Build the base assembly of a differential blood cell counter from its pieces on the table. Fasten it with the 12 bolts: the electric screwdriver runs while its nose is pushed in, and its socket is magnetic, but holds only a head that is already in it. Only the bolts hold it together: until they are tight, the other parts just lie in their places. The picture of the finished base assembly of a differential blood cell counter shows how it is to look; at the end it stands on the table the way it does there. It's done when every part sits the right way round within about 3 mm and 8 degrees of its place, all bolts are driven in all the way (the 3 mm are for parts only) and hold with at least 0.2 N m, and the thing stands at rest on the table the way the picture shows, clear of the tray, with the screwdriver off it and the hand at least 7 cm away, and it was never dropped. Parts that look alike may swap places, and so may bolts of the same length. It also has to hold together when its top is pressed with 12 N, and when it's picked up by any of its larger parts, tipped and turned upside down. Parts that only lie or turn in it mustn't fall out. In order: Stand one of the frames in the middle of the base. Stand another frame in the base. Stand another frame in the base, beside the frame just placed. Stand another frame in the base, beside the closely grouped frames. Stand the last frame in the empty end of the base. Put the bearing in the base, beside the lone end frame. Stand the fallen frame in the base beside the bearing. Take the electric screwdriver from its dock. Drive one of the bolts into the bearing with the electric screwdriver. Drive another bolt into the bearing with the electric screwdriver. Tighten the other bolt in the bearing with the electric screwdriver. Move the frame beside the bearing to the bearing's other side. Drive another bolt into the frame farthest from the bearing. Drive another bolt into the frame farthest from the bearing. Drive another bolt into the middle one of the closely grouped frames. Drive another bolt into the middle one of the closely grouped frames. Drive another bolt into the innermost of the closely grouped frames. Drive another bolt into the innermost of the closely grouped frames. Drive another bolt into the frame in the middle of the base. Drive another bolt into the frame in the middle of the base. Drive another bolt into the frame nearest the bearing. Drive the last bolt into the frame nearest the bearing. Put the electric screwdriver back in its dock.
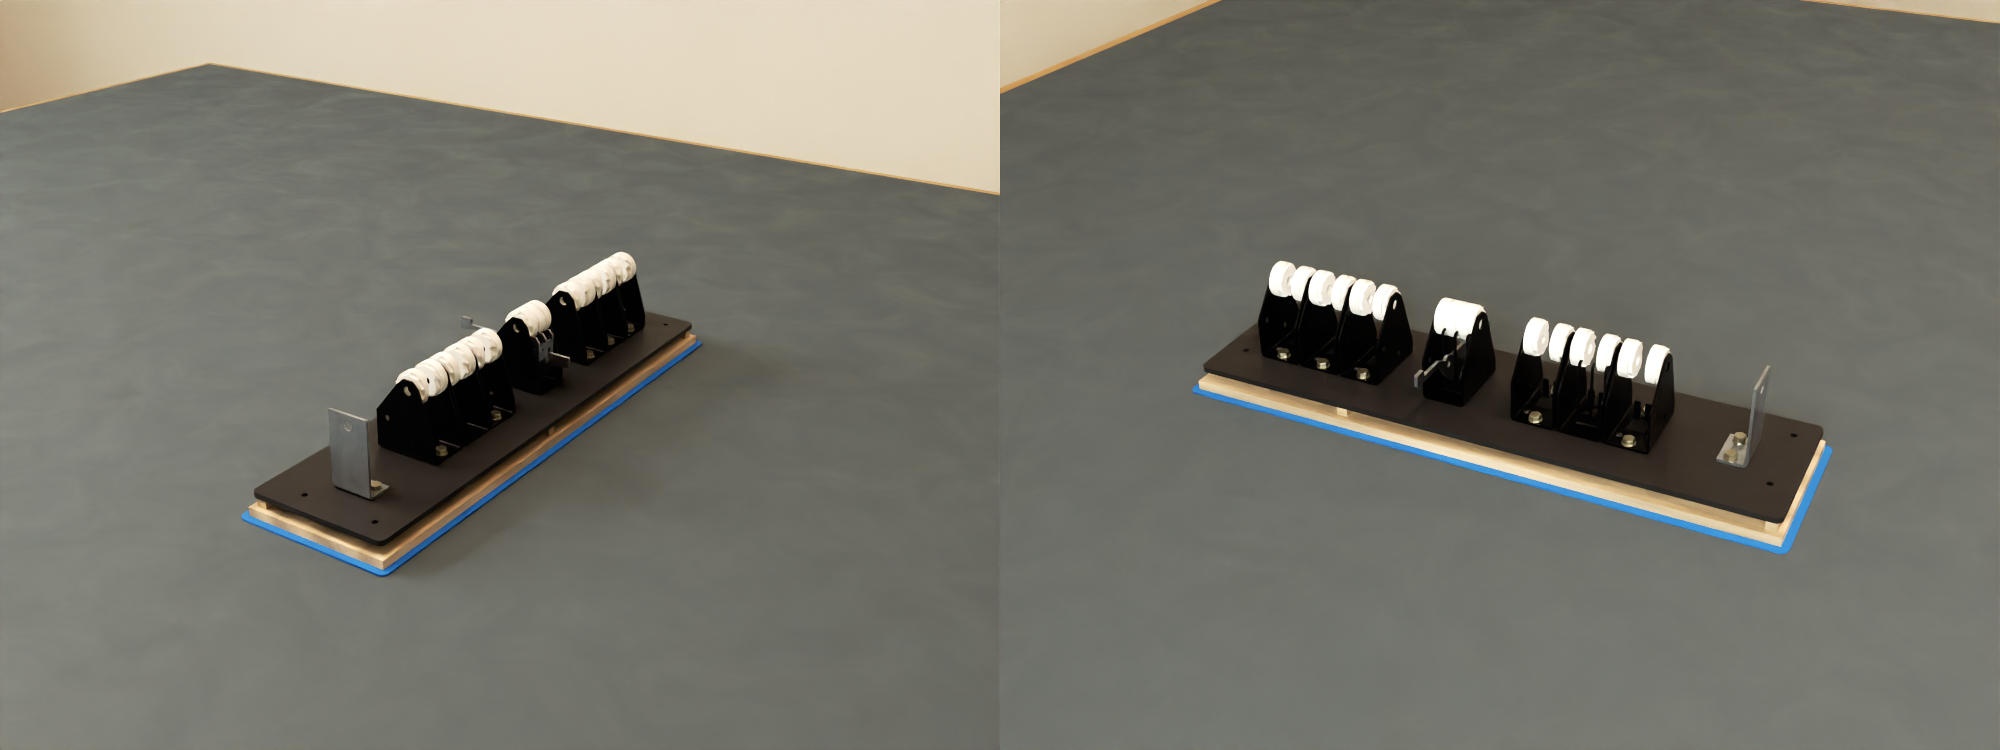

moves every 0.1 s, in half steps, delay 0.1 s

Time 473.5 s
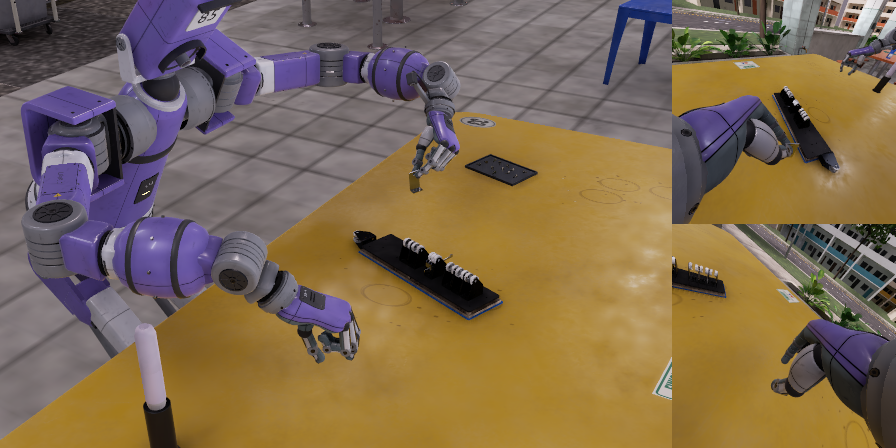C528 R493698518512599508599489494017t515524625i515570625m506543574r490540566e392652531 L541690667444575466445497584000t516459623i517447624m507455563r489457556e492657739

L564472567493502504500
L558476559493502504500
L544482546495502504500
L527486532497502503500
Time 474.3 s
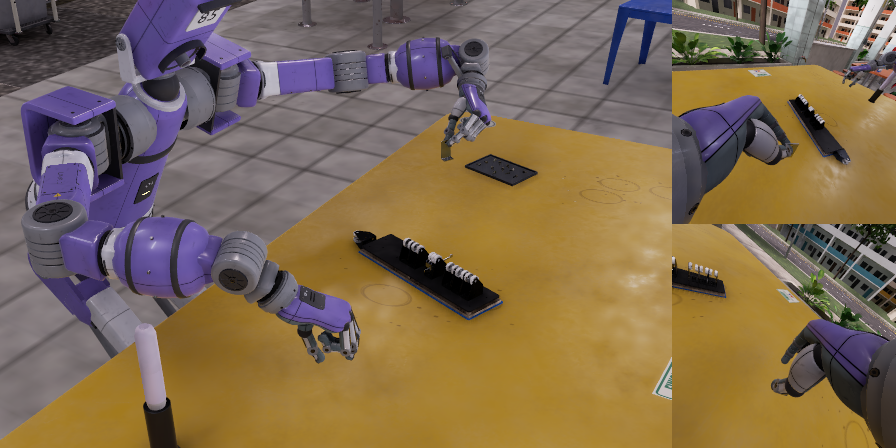C528 R493698518512599508599489494017t515524625i515570625m506543574r490540566e392652531 L556683684440571462446499584000t516459623i517447624m507455563r489457556e501656725

hold
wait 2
Lt502493497
hold
Lt502493498
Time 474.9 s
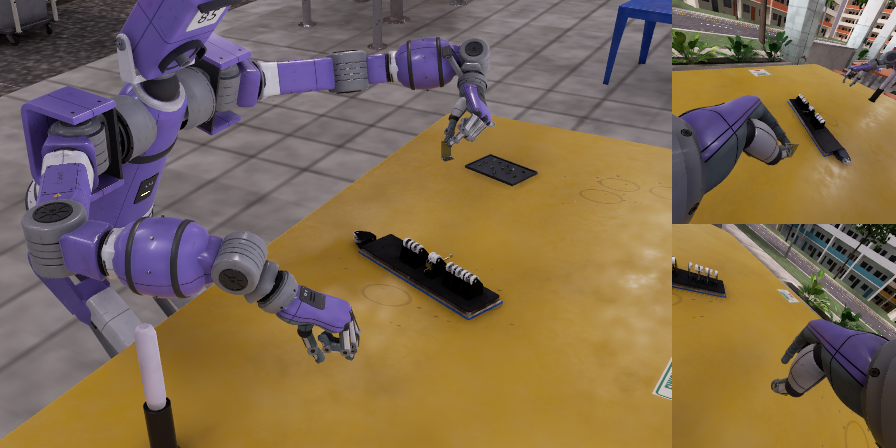C528 R494698518512599508599489495017t515524625i515570625m506543574r490540566e392652531 L556683683440571463446499584000t516459623i517447624m507455563r489457556e501656725

hold
hold
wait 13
L500500500498500501500
hold
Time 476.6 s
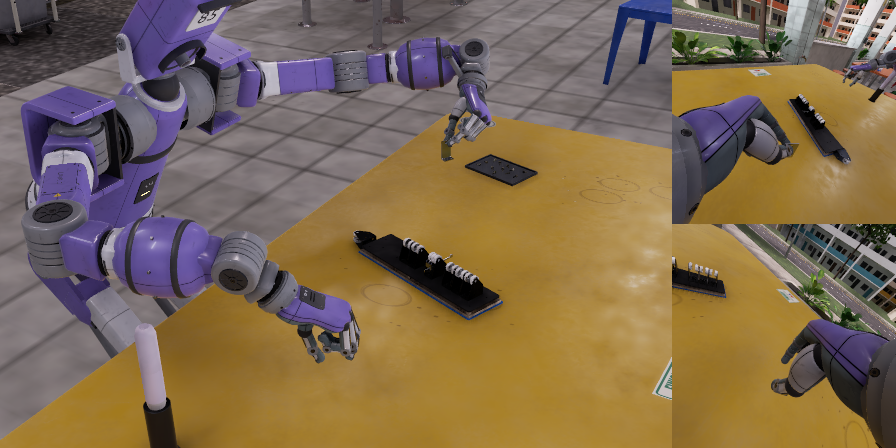C528 R493698518512599508599489494017t515524625i515570625m506543574r490540566e392652531 L556683683440571462446500584000t516459623i517447624m507455563r489457556e501656725

hold
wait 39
Lt501492497
hold
hold
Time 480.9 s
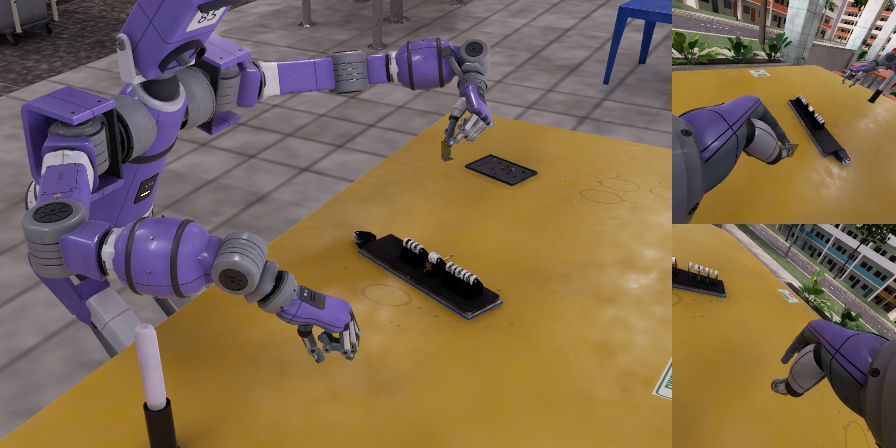C528 R494698518512599508599489495017t515524625i515570625m506543574r490540566e392652531 L556683683440570462446500584000t516459623i517447624m507455563r489457556e501656725

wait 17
Lt502492497
hold
hold
hold
hold
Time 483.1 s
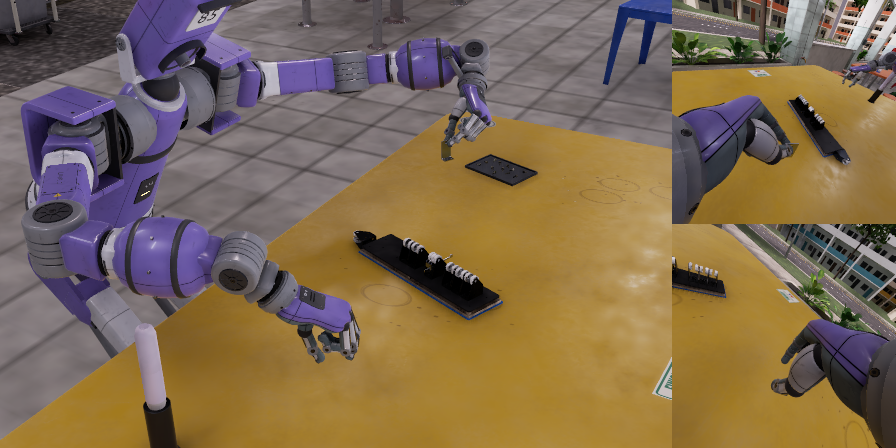C528 R493698518512599508599489495017t515524625i515570625m506543574r490540566e392652531 L556683683440570462446500584000t516459623i517447624m507455563r489457556e501656725

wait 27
R500498500
R500488506
R500476515498498499500
R502480543491492498500
R502494576484488496500
